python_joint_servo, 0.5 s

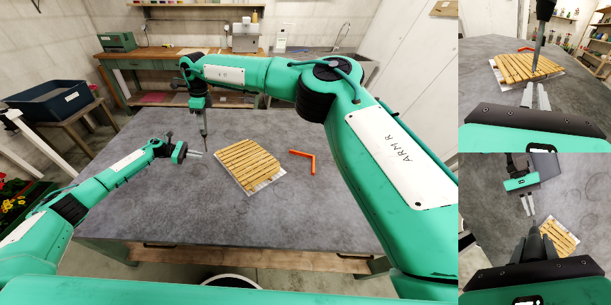R joints 108 -9 -105 53 -65 87 -28, 661 139 256, 0 0 -100, 100 -7 0, 34. L joints 47 42 -55 73 -40 66 -92, 654 173 76, 0 -98 -20, -100 0 -1, 9. Torso joints 565. Base. Camera 139 7 600, 72 4 -69, 5 -100 0
right.servo_j([1.882, -0.156, -1.840, 0.918, -1.140, 1.514, -0.483])
right.gripper.move(0.034)
left.servo_j([0.829, 0.731, -0.957, 1.282, -0.703, 1.156, -1.599])
left.gripper.move(0.009)
torso.move(0.565)
base.move(0.000, 0.000, 0.000)

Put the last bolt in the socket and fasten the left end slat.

right.servo_j([1.785, -0.166, -1.870, 0.658, -1.181, 1.536, -0.716])
right.gripper.move(0.025)
left.servo_j([0.928, 0.969, -1.038, 1.581, -1.021, 1.146, -1.596])
left.gripper.move(0.010)
